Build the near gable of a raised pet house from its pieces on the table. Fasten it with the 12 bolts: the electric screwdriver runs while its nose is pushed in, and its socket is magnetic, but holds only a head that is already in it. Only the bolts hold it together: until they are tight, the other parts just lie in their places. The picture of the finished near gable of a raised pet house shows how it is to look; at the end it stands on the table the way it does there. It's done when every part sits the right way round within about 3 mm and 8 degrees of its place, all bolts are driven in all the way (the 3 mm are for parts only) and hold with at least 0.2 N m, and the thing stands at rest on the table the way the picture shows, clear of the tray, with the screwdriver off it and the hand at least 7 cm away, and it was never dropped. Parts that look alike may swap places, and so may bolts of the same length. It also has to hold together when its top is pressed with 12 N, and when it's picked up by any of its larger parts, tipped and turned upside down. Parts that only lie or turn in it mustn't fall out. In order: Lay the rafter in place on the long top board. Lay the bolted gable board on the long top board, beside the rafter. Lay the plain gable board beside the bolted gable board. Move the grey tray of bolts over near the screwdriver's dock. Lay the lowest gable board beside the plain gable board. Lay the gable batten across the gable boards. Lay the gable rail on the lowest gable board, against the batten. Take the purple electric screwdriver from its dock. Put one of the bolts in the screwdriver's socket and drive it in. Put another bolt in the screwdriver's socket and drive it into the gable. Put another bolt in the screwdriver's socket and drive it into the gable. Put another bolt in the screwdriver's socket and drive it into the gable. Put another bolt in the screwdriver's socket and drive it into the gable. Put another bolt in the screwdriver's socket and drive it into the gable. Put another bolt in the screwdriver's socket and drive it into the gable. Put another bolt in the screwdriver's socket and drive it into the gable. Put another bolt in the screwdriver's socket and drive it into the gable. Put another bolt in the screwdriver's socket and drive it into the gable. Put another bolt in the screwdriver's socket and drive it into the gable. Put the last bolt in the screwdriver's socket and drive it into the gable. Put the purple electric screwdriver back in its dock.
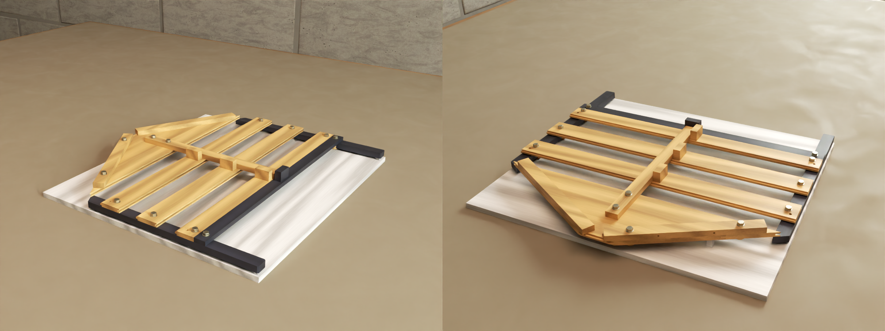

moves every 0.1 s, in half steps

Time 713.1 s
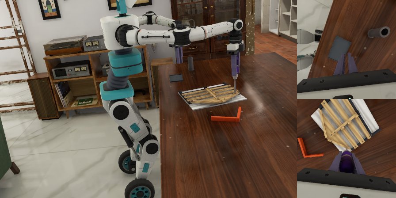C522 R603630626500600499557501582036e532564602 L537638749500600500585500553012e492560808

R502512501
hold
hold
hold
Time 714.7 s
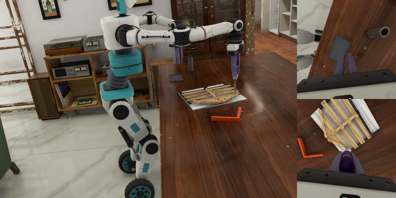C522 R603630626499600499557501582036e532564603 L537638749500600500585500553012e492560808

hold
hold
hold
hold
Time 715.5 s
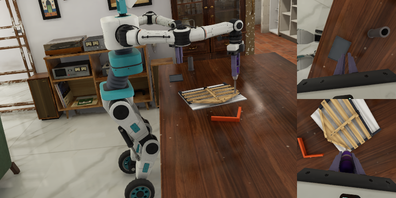C522 R603631626499600499557502582036e532564603 L537638749499600500585500553012e492560808

hold
hold
R502512501
hold
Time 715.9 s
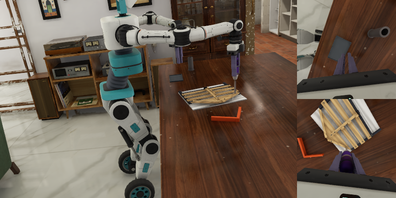C522 R603631626499600499557501582036e532565602 L537638749500600500585500553012e492560808

hold
hold
R502512501
hold
R502514501
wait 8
R500510500
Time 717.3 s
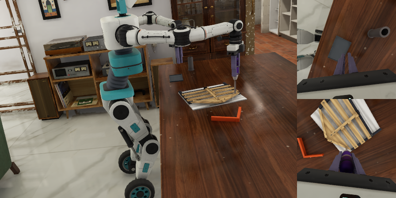C522 R603631626499600499557501582036e532565603 L537638749500600500585500553012e492560808

R500504500
R493500502500500490500
R481502505496500476500
R472504506495500468500
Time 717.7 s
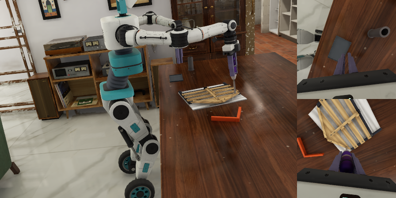C522 R600630627511599496556497583036e528565595 L537638749499600500585500553012e492560808

R471506504497500469500
R473508504497500469500
R475510505496500471500
R482502506498500477500
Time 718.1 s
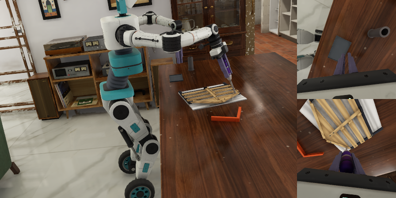C522 R593631628533594492554488583036e517566581 L537638749499600500585500553012e492560808

R495494503
R499474502
R497450503502500501500
R494426508502500510500
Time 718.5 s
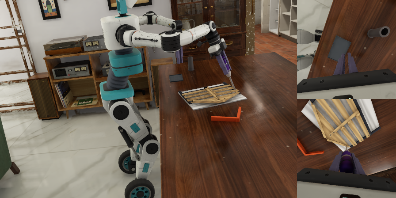C522 R593624628533594493555487583036e516564580 L537638749499600500585500553012e492560808

R487414513505500525500
R480408518508500538500
R473404524509500543500
R474432523505500535500
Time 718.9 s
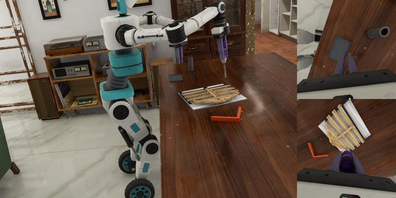C522 R588604633506600499557497582036e524557589 L537638749499600500585500553012e492560807

R483476515502500520500
R493502505501500508500
hold
hold
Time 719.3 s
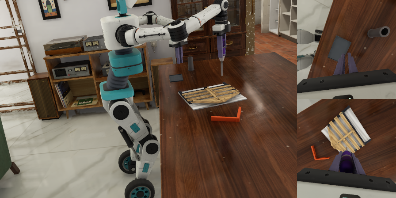C522 R587604634500600499557501582036e526556593 L537638749499600500585500553012e492560807

hold
hold
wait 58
L499498502
L491486508500498500500
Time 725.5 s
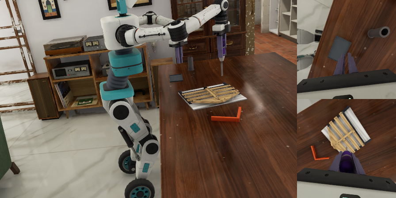C522 R587604634500600499557501582036e526556593 L537637749499600500585500553012e492560808

L483468517
L473450527500496500500
L467438535500494500500
L462432541500492500500
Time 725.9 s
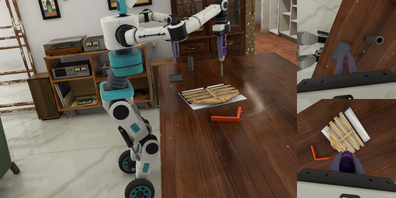C522 R587604634500600499557501582036e526556593 L531626755500600500583500556012e485556813

L459428541500492500500
L459428541500494503500
L459430541500494503500
L460430540500494503500
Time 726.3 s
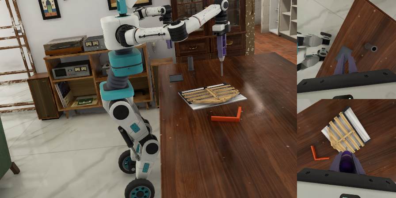C522 R587604634500600499557501582036e526556593 L522610765500600500579500561012e474550820

L463434537502494501500
L470448530502494501500e464480512
L480464522
L490480512
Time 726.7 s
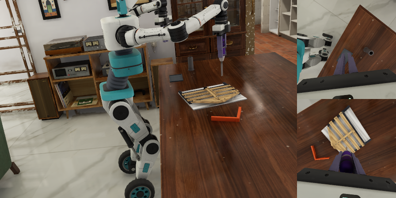C522 R587604634500600499557501582036e526556593 L516600770500600500577500563012e466547824

hold
hold
hold
hold
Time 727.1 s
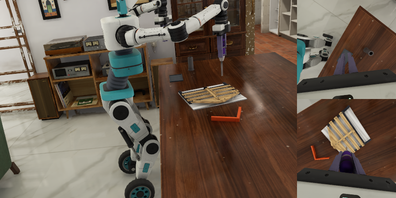C522 R587604634500600499557501582036e526556593 L516599770499600501577500563012e465546824

R500498503 L499500502500498500500 B500500504
R503498513500498500500 L495500506 B500500512
R509498528500494500500 L486500514500496500500 B500500524
R514496543500492500500 L477500522498492499500 B500500535
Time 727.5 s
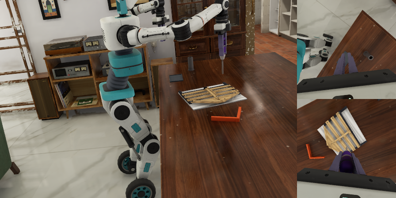C522 R591604645500600500550500587036e531556599 L510599776499600501572500569012e459547825

R515496551498490499500 L471500526498490499500 B500500546
R512496551498490499500 L470500524500490500500 B500500555
R508496548500492500500 L471500520500492500500 B500500562
R504498542500494500500 L475500515500492500500 B500500568
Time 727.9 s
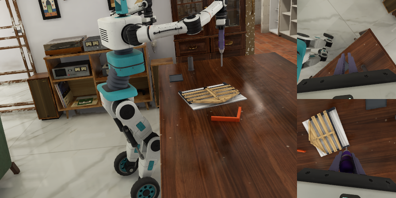C522 R597604684499600499528501596036e548555625 L487599792500600500553500585012e428549829

R502498535501494498500 L478500511499494502500 B500500573
R500498528501494498500 L481500508499496502500 B500500576
R498496522 L485500506502496501500 B500500577
R497496513500498500500 L490500502 B500500577
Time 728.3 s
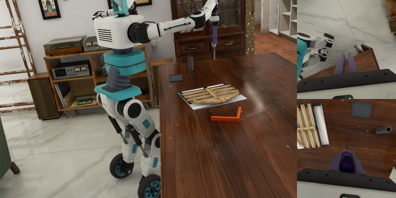C522 R594604727500600499502501600036e560555658 L459600802499600500529500596012e393550822

B500500575
R501498496 L501500498 B500500570
R504498485501502498500 L510500498500502500500 B500500565
R509498476501504498500 L517500498500504500500 B500500558
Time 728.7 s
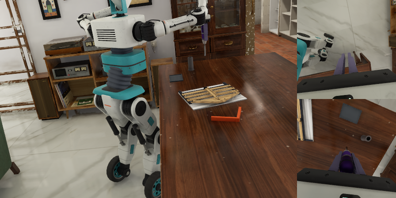C522 R583604758501600499481501598036e564555685 L437600804500600500509500600012e366550810

R513498472500506500500 L521500499500506500500 B500500550
R515498466500508500500 L526500500500506500500 B500500540
R517498460502508501500 L530498501500508500500 B500500529
R521498455502508501500 L534498499500510500500 B500500518
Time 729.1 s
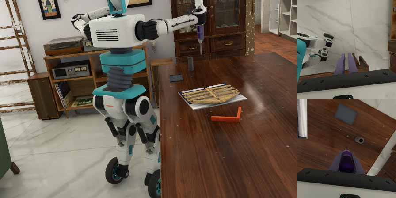C522 R579604766501600500476500597036e567555694 L430599804500600500503500600012e357549803

R523498452499510502500 L537500499500510500500
R522498454499510502500 L536500501500508500500e533486514
R517498463500506500500 L528500500500506500500
R510496478500504500500 L516500500500504500500
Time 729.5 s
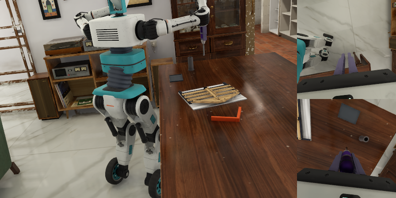C522 R583604758500600500481500598036e570556687 L436600803499600499509501600012e362547805

R502496491 L504500501
R498496499 L502500501
hold
R501498498
hold
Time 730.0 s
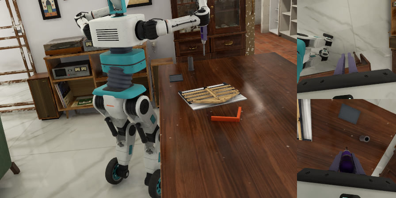C522 R584604757500600499482501598036e570556686 L437600804499600499509501600012e363547805

hold
hold
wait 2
R494498508500508500500
R481498523500522500500
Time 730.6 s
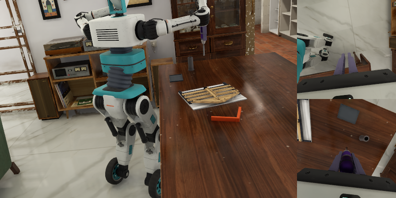C522 R583604759500600499486501599036e570556686 L437600804499600499509501600012e363547805

R467498543500538500500
R455496561500554500500
R450496571500562497500
R448496571500562497500
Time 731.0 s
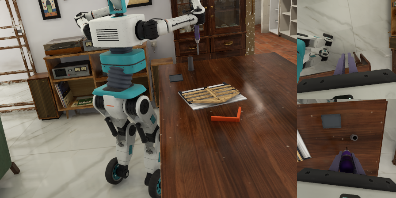C522 R573604772501600499527501596036e566555698 L437600804499600499509501600012e363547805

R452498559501554498500
R463498542502542501500
R480498525502526501500
R491498511
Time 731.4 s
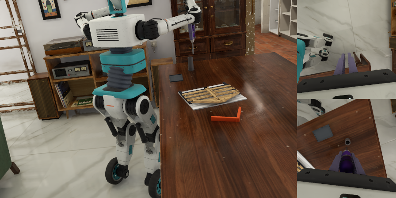C522 R566604780500600499552501586036e562555707 L437600804499600499509501600012e363547805

hold
hold
hold
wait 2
R493504505
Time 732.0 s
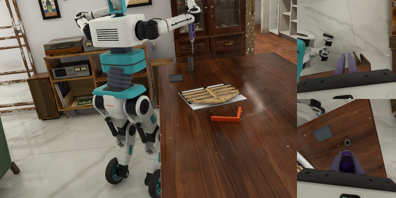C522 R566604780500600499552500586036e562555707 L437600804499600499509501600012e363547805

R481514513
R475522518
R477524515
R487528510
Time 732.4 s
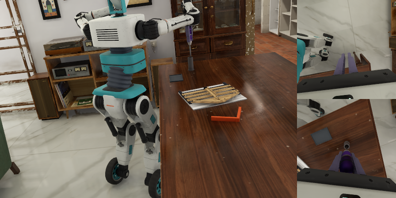C522 R561610784501600499551501586036e561557710 L437600804499600499509501600012e363547805

R496532502
R498538499
R500546500
R500552500
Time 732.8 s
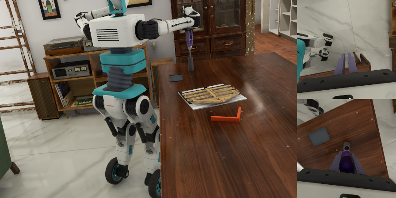C522 R561619784500600499551501586036e561561709 L437600804499600499509501600012e363547805

R498556499
R497554500
R497550500
R498534499
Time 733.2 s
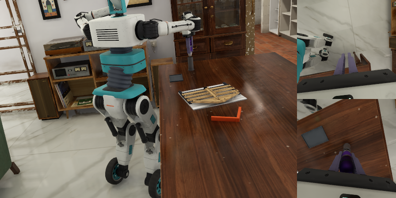C522 R561631784500600499551501586036e561567709 L437600804499600499509501600012e363547805

R500512500
hold
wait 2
R500498500
R500502500
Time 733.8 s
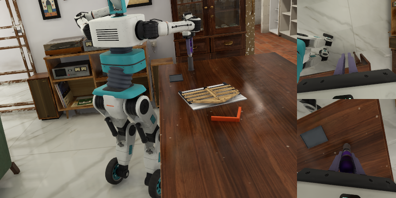C522 R561632784500600499551500586036e561568709 L437600804499600499509501600012e363547805

R500506500
R500508500
R503506500
R503506500
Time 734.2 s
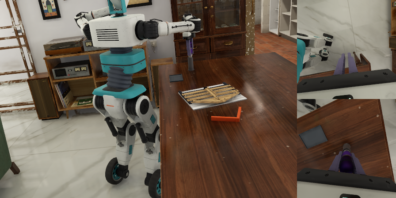C522 R561634784500600499551500586036e561568709 L437600804499600499509501600012e363547805

R502508501
R501496498
hold
hold
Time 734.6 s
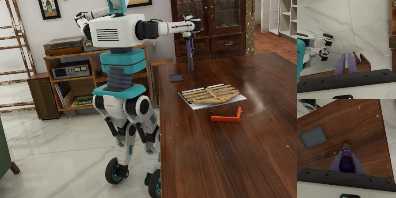C522 R561634784500600499551500586036e561569708 L437600804499600499509501600012e363547805

hold
hold
hold
R501498498500500500535
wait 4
